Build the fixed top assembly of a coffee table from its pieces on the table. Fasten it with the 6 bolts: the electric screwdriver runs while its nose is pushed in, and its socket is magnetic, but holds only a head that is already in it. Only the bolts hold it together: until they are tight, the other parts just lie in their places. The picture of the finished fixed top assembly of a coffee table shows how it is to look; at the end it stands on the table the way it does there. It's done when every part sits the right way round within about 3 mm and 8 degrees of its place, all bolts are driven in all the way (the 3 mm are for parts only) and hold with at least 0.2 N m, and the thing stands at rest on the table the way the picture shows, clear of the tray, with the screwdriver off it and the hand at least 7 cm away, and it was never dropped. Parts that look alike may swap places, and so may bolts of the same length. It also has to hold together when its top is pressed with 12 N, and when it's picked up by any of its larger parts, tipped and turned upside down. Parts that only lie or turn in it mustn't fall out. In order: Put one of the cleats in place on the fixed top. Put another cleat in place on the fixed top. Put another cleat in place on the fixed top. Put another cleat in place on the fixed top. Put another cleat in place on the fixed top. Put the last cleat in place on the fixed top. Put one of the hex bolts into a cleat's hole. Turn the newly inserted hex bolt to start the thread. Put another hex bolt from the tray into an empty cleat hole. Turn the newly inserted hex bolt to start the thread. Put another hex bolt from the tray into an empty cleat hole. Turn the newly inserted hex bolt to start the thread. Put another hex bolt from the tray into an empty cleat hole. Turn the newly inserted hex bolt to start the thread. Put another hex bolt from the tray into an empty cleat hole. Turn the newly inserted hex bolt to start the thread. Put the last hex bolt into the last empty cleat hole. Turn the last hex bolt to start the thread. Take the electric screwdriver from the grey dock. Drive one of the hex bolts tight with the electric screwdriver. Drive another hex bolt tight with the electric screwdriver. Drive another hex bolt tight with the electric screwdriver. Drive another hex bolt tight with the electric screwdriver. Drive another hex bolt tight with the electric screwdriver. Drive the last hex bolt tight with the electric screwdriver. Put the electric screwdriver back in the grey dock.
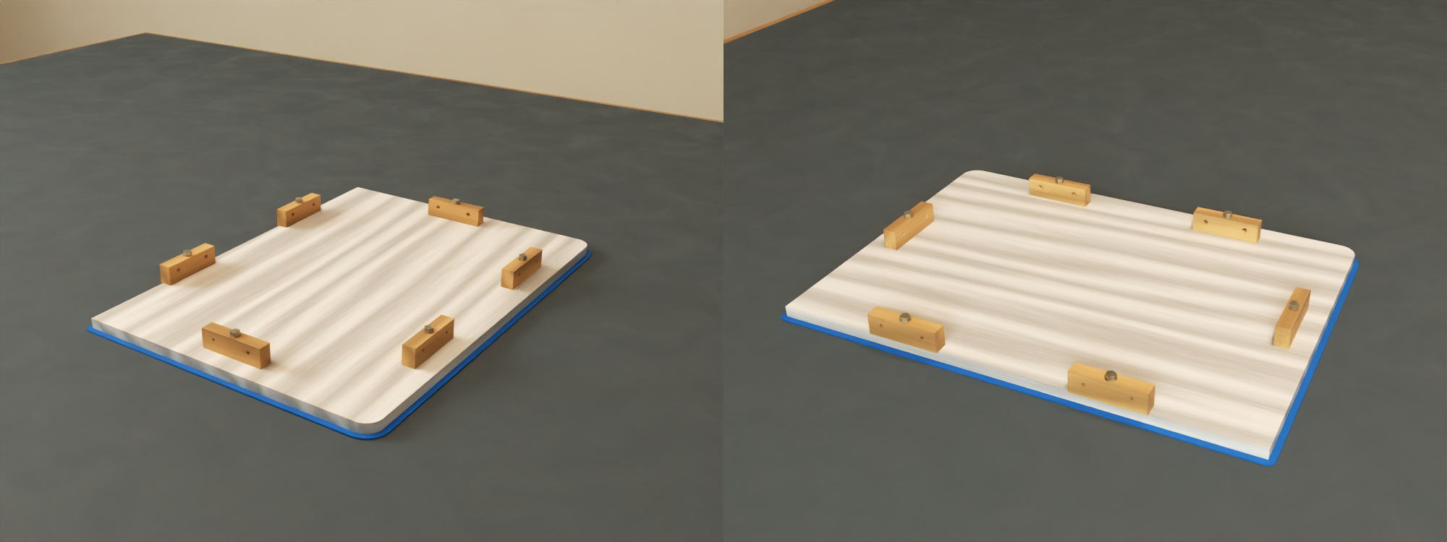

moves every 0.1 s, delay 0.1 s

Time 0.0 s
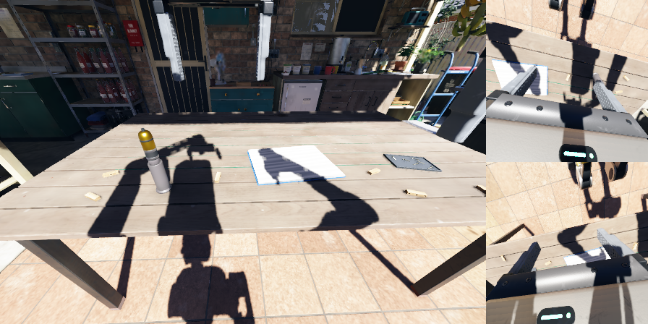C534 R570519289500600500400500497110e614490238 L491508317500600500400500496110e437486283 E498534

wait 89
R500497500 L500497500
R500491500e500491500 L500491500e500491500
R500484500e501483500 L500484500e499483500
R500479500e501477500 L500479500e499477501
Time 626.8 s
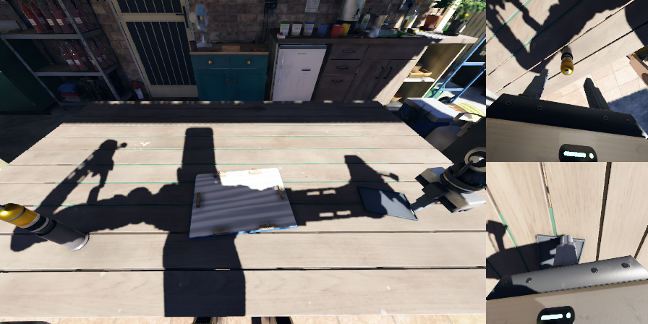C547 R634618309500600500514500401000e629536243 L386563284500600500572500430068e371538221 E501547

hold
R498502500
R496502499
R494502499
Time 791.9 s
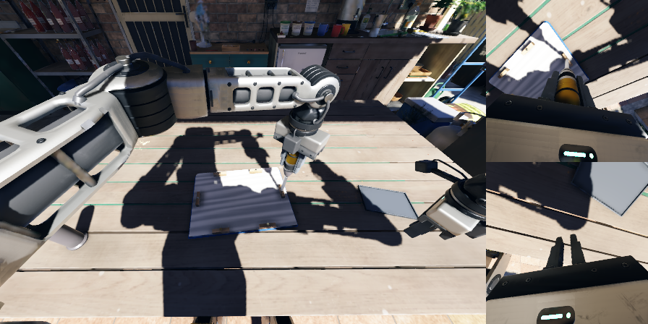C547 R600599285500600501587499549014e629531220 L532585324499600499572500431032e464527304 E501547

L500504502
L500502502
L500496502
L500490502
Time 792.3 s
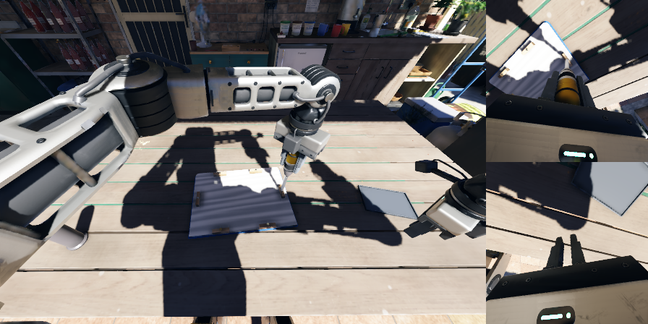C547 R600599285500600500587499549014e629531220 L532584324499600499572500431032e464526304 E501547

L500488501
L500487501
L499493497
L497497495
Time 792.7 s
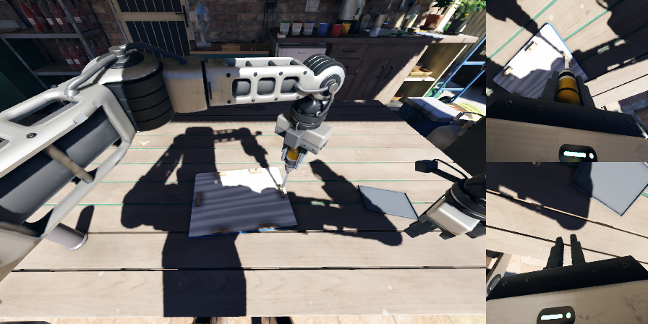C547 R600599285500600500587500549014e629531220 L532581324499600501572501431032e463524304 E501547

L492499485
L485500471
L480500461
L476499456
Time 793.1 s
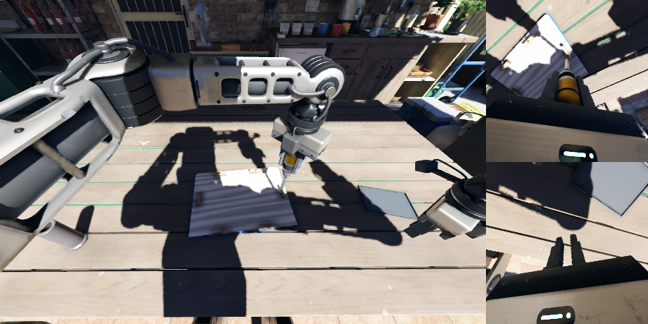C547 R600599285500600500587500549014e629531220 L527581315499600501572501431032e455523305 E501547

L476499455
L477499457
L483499467
L490499481
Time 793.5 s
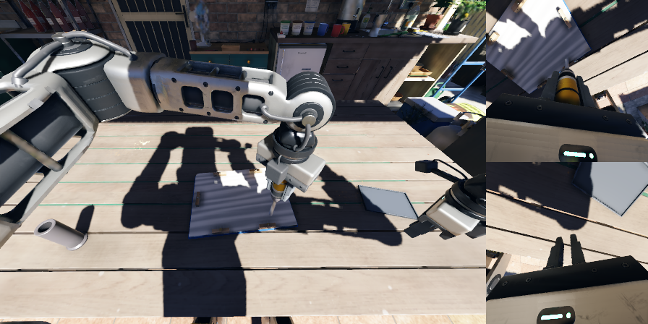C547 R600599285500600500587500549014e629531220 L518580296499600501572501431032e447521306 E501547

L496499492
hold
hold
hold
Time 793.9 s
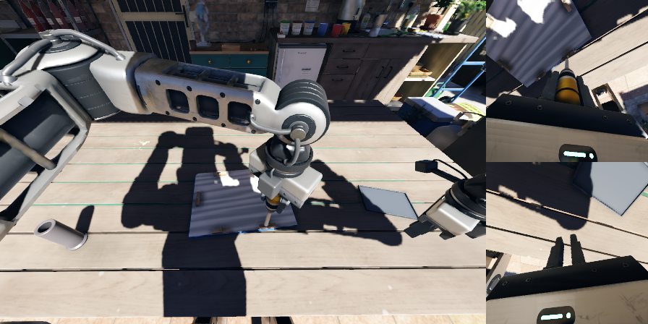C547 R600599285500600500587500549014e629531220 L516580293499600500572501431032e446521306 E501547

L500500499
hold
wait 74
L500499501
L503500503
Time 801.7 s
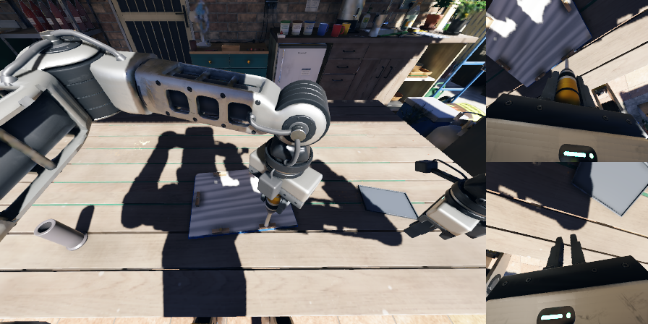C547 R600599285500600500587500549014e629531220 L516580293499600500572501431032e446521306 E501547

L505502505
L505503504
L502503502
L501502501
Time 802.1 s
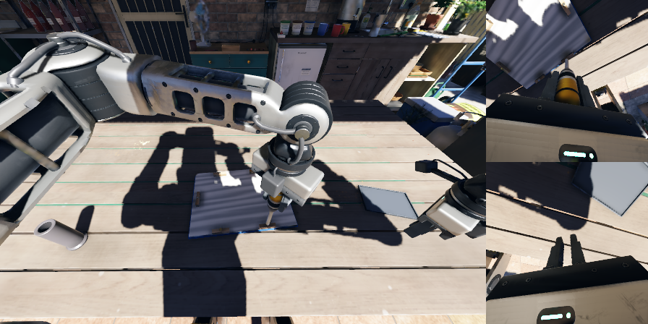C547 R600599285500600500587500549014e629531220 L518582294499600500572501431032e447522306 E501547

L500502500
L500502500
L500502500
hold
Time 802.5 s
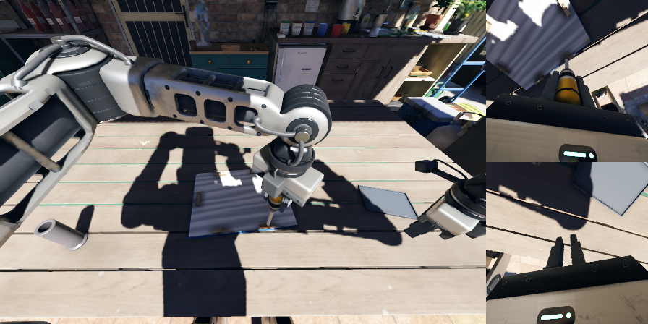C547 R600599285500600500587499549014e629531220 L518582294499600500572501431032e448522306 E501547

hold
hold
L499502500
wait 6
L499503500
L499504500
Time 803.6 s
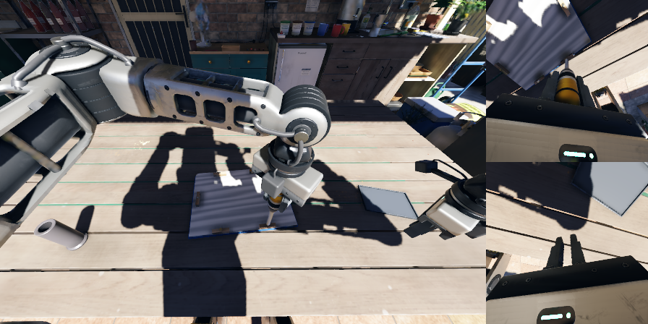C547 R600599285500600500587499549014e629531220 L518583294499600500572501431032e447522306 E501547

L499504500
L499504500
L499504500
L499505500
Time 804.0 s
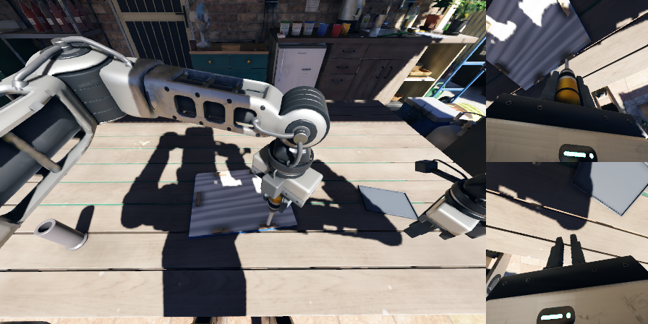C547 R600599285500600500587499549014e629531220 L517583294499600500572501431032e447523306 E501547

hold
hold
L499504500
L499505500
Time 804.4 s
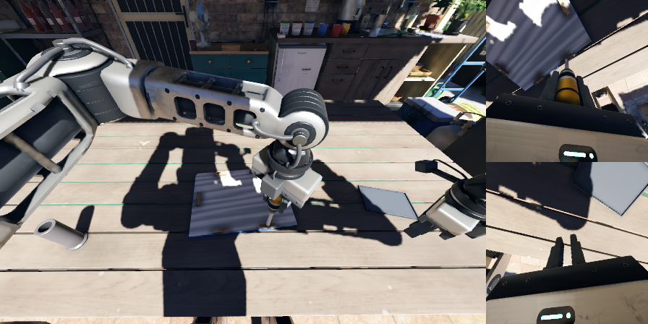C547 R600599285500600500587499549014e629531220 L518583294499600500572501431032e447523306 E501547

hold
hold
L499504500
L499505500
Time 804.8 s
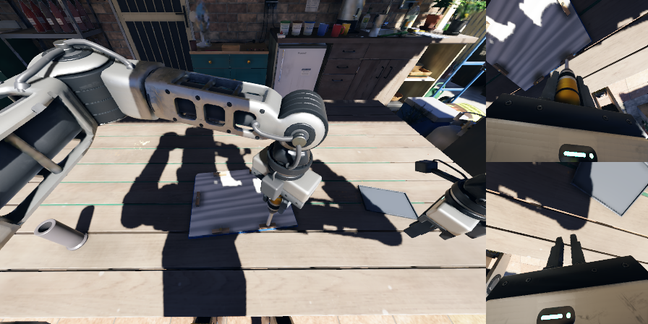C547 R600599285500600500587499549014e629531220 L517584294499600500572501431032e447523306 E501547

hold
hold
hold
hold
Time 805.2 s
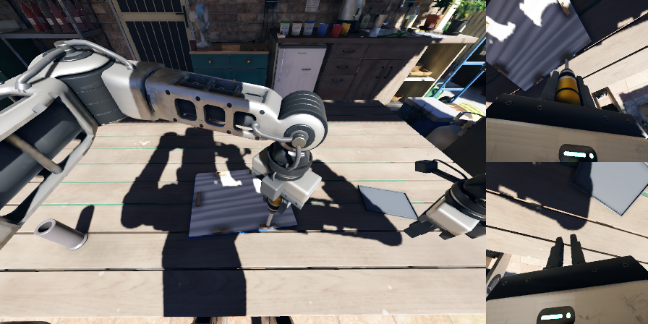C547 R600599285500600500587499549014e629531220 L517584294499600500572501431032e447523306 E501547

L499505501
hold
hold
L499504500
